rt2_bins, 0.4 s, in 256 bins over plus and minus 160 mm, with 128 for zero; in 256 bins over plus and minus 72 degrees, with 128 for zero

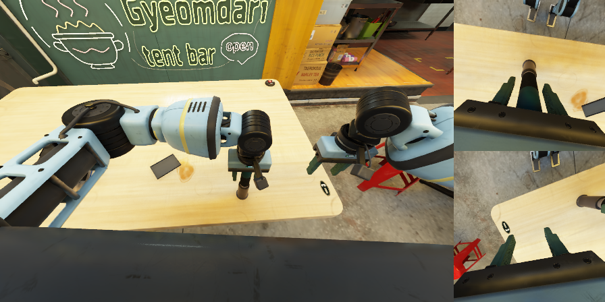R 401 -267 197, 0 0 -100, 1 100 0, 60. L 400 -48 142, 0 0 -100, 0 100 0, 56. Base. Camera 170 3 582, 60 2 -80, 4 -100 0

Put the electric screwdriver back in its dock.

0 128 128 128 128 128 128 117 127 127 145 128 128 128 124 128 128 128
